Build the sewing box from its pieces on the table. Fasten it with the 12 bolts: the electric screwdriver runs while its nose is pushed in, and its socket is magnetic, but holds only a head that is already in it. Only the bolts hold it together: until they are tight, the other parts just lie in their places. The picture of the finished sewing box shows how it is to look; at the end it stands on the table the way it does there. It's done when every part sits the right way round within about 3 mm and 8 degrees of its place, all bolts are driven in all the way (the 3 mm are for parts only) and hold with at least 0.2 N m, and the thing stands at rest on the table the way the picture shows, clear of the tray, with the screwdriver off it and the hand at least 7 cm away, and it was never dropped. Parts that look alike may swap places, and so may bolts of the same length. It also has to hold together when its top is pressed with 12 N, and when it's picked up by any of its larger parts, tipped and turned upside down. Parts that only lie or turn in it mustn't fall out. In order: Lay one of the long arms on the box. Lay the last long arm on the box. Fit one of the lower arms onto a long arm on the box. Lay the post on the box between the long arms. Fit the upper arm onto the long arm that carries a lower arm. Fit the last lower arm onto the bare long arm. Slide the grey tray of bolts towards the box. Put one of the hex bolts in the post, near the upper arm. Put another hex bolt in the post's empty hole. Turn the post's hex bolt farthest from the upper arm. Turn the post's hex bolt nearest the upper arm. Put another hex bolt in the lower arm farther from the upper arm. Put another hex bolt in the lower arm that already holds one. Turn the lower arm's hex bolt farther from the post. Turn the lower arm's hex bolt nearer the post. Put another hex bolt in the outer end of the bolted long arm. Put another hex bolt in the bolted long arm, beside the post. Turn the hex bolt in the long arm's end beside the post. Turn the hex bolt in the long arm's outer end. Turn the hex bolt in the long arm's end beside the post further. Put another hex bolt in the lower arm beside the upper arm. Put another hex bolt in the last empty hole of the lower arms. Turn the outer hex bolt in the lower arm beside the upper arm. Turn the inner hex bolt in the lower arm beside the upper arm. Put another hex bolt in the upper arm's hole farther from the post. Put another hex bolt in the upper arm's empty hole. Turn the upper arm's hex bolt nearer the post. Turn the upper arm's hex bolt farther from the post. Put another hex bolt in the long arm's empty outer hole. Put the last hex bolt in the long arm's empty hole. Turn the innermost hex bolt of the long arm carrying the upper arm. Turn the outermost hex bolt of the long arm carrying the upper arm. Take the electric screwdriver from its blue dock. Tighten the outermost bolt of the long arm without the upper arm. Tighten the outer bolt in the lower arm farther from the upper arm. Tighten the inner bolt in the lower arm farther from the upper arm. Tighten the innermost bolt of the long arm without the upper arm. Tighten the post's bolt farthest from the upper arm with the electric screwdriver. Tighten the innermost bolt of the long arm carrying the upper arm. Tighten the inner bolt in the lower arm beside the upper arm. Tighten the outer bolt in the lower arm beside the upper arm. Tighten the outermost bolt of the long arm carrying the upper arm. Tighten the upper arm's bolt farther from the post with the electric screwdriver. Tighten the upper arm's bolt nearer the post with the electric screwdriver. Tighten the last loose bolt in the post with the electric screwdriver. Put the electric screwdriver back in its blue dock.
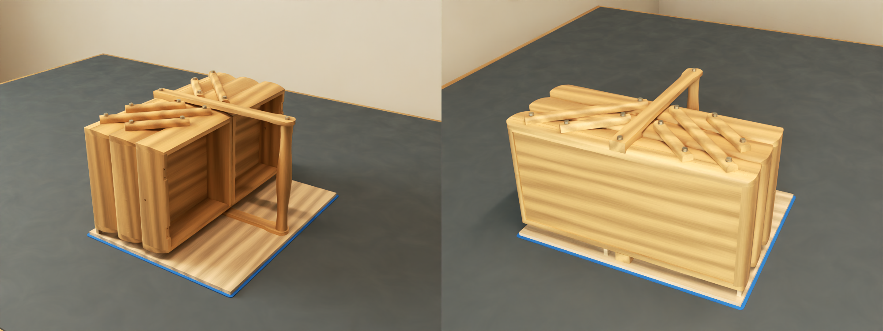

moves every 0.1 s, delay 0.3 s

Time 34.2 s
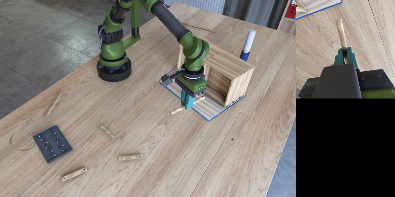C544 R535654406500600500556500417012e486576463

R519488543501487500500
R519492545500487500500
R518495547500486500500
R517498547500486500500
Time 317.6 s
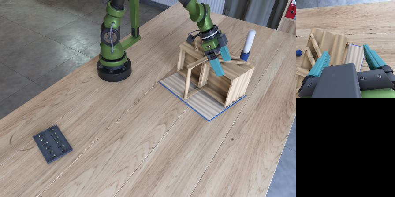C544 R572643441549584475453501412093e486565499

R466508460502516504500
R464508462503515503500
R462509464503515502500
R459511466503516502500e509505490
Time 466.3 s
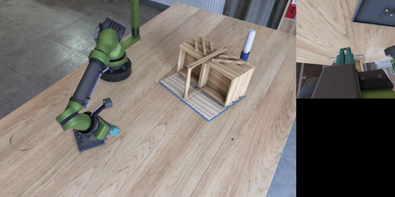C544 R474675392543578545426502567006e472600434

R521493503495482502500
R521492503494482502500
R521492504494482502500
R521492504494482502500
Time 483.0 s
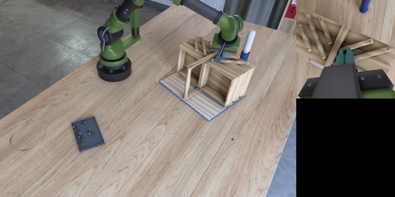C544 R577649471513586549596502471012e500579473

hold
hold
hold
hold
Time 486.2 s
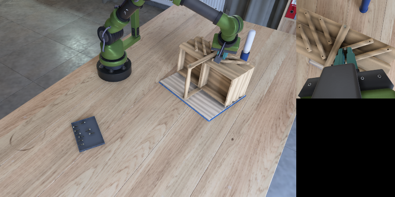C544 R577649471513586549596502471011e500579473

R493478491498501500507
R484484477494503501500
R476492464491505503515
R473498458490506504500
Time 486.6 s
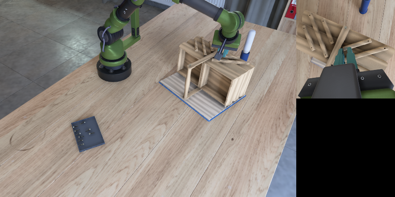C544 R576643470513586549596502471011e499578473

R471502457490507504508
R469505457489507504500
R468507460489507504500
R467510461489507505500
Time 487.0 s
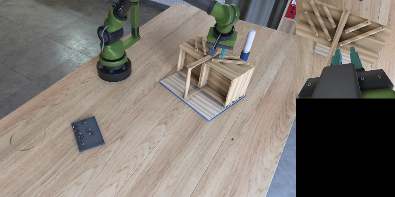C544 R567639457513592538594501465026e494574474

R465512463489506506500
R463514465490506506500
R462515467490507506500
R461514470490507506500
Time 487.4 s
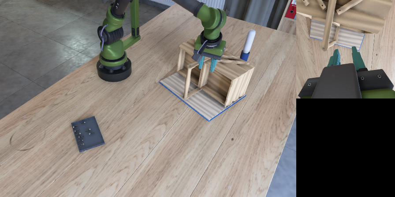C544 R554642439510597522589501455034e488571474

R460513473490507506500
R458514475490507507500
R457515477490507507500
R456516479490507508500
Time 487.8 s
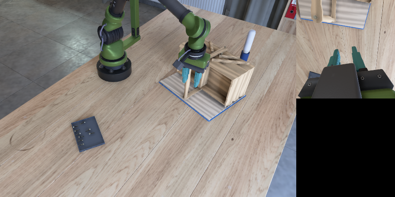C544 R538648425503600506584501446034e484569475

R454515481490507508500
R453515483490507508500
R453515485491507508500
R452515488491507509500
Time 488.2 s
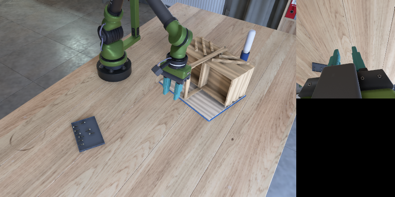C544 R519655415492599492578501438034e480567477

R451515490491508510500
R451515493491508510500
R451514496491507510500
R451514499491507510500
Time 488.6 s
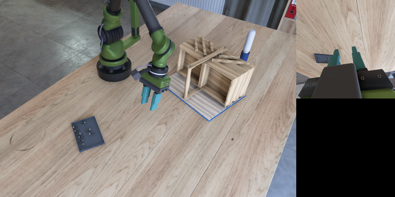C544 R499661408479596480571501430034e477566478

R451514501492508510500
R450514503492508511500e511504497
R450514506492508512500
R452514509492508512500
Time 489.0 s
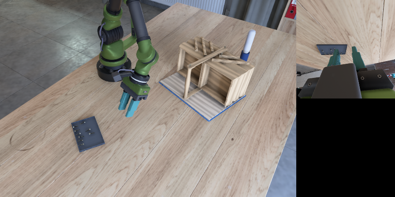C544 R477668406463588471563500422034e477566478

R453515511493508512500
R454515513493508511500
R458515514493508510500
R466515512494507509500
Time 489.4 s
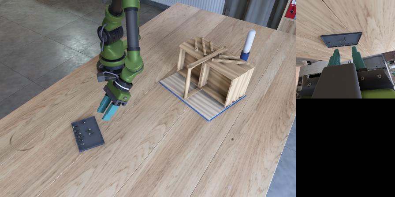C544 R456674409445577467553501415034e482569476

R476514508496505507500
R488512503
R497509501
hold
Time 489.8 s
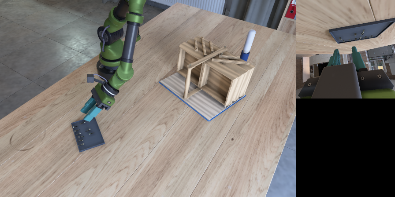C544 R438680414431564467543500410034e493576469

hold
hold
hold
hold
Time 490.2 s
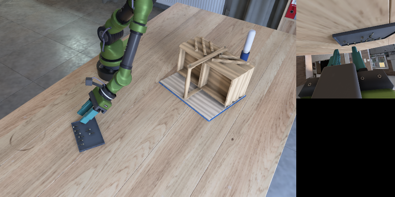C544 R435684415428562467542500409034e498581466

hold
R500501500
hold
R500500500
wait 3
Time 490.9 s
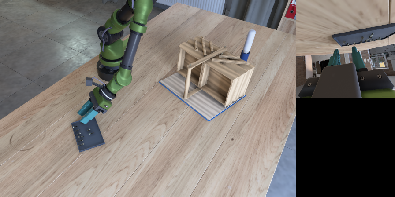C544 R435684415428562467542500409034e498581466

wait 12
R500501500500501500476
R500504500
R500505499500501500500
R500505499500502500500
R500504500
R499504500
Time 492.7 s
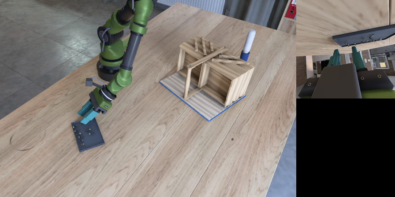C544 R435685415428562468541500409034e498582465

R500504500
R500503499
hold
R501500499
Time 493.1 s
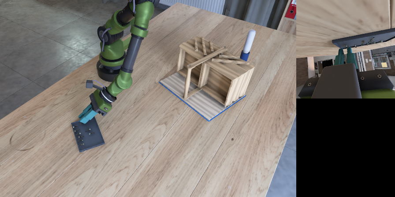C544 R435687415428562469539500408010e499583463

R501500498
R501500498
R501500498
hold
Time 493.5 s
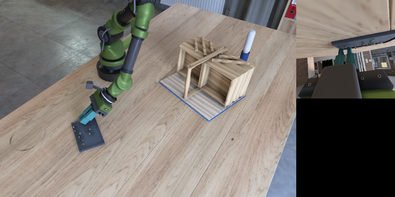C544 R436688414428562469539500408010e499584463

hold
R500499499
R500498500500500500522
hold
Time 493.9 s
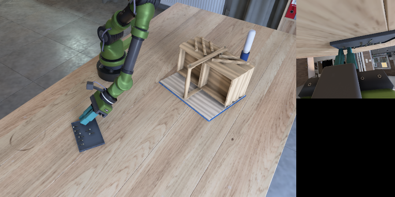C544 R436688414428562469539500408010e499584462

R499498501
R499498500
hold
R500499500
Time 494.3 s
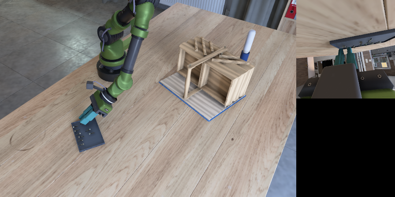C544 R436687414428562469539500408015e499584463

hold
hold
hold
hold
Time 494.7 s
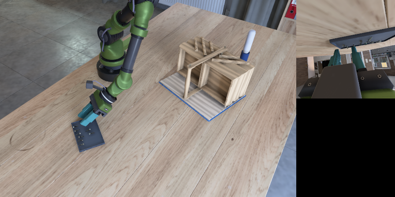C544 R436686414428562469539500408032e499583463

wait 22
R500500500500500500478
R500501500500499500500
R499502501500498500500
R499502502500498500500
R500502502500498500500
hold
R500501500
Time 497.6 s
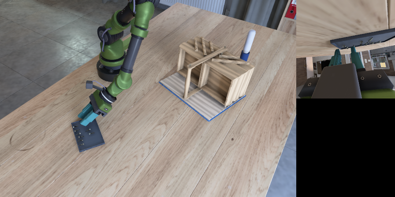C544 R435687414428562468541500409021e499584463

hold
R500501499
R501501499
R501501498
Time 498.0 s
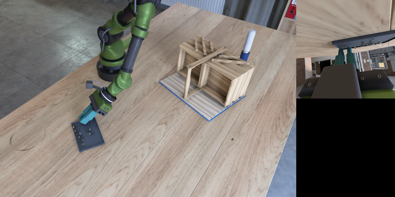C544 R435688414429562467542500409010e500584463

R501500498
R501500498
R501499499
R500499500500500500522
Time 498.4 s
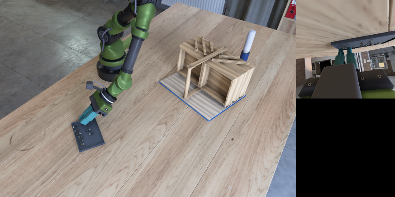C544 R436688413429562467542500409010e500585463

R500498501
R499497501
R499497501
hold
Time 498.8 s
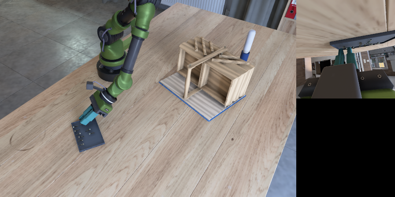C544 R436688413429562467542500409010e500584463

hold
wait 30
R500500500500499500480
R500500500500497500500
R500500500500496500500
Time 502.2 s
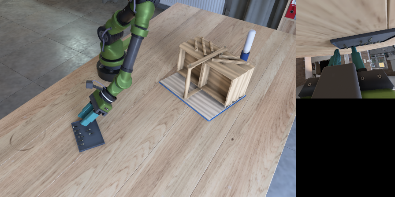C544 R436687414429562467542500409032e499583464

R500501500500496500500
R500501500500496500500
hold
R500501500
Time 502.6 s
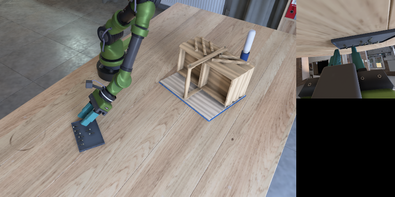C544 R436687413430562464546500411026e500584464

R500502500
R500503500
R500503500
R500503500
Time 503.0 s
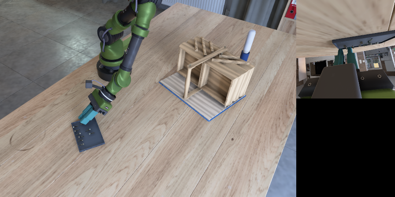C544 R436687414431562462548500412012e501584465

R500503500
R500502500
R500501500
R500501500
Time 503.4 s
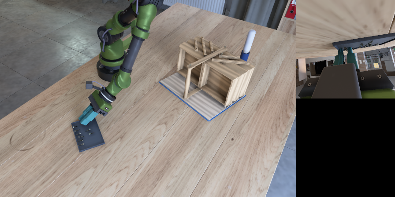C544 R436689414431562462548500412012e502585464

hold
R500501500500500500488
hold
hold
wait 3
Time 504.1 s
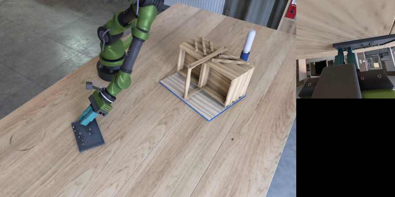C544 R436689414431561462548499412012e502586463

hold
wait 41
R500499500
R501495500
R503488498501500499500
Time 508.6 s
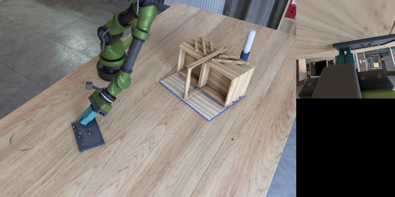C544 R436689414431561462548499412006e502586463

R509480495502499498500
R519477490503497495500
R530479484505495492500
R539481481506493491500
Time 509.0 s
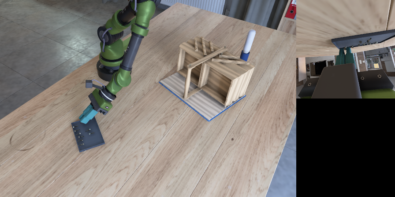C544 R437685413432563462548500413006e500583465

R544482481507492490500
R547482484508492489500
R548483487508493490500
R548484490508493490500
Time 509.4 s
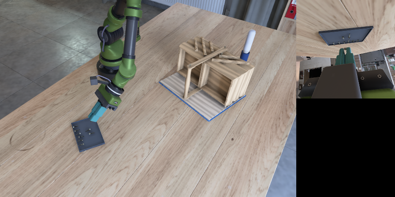C544 R451676406443573462555500417006e488572473

R549484492508492490500
R550484494508492491500
R550483497509493491500
R549483500509493491500
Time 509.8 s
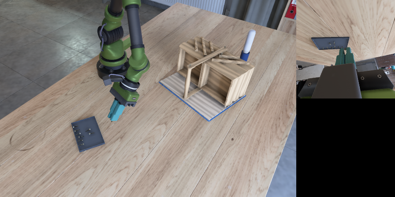C544 R471669401459585466564500423006e480568476

R549484502508493491500
R549485505508493492500
R550484507509494492500
R550483509509494493500
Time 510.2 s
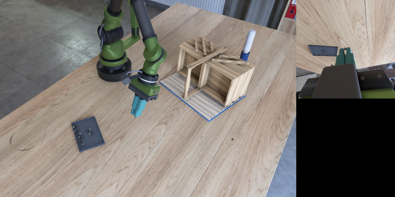C544 R493662400474593474572501430006e479568476

R549483511509494493500
R548483514509494493500
R548484516509494493500
R547485519509494493500
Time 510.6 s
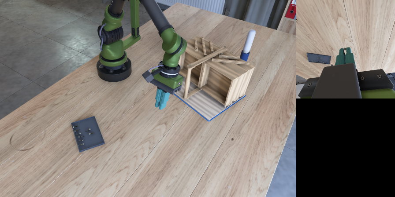C544 R514655404486598484578501437006e482569474

R545485521509494494500
R544485524509494494500
R543486526509494494500
R543488528509494494500
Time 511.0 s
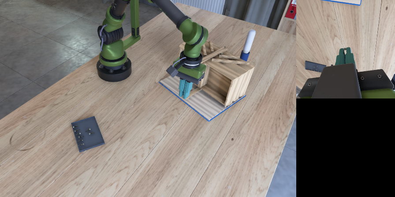C544 R534648411497600497583501444006e486572471

R543489530510494494500
R542492531510494495500
R541495533509494495500
R539496535509494495500
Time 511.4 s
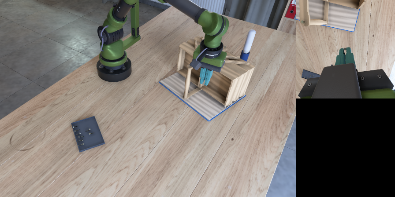C544 R553642423505599511588501452006e492576469

R537497537510494496500
R535498538510494496500
R534499541510495496500
R532499541510495497500
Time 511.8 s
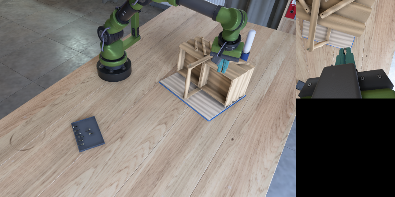C544 R570639437510596525592501461006e499581467

R531499542510495497500
R529499540509495497500
R524500535507496498500
R517503525505497498500
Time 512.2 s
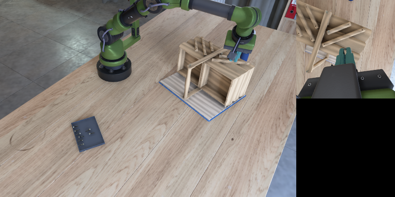C544 R584639454512591540595502469006e507588467

R509507512503499499500
R503508504
R501505501501500500500
hold
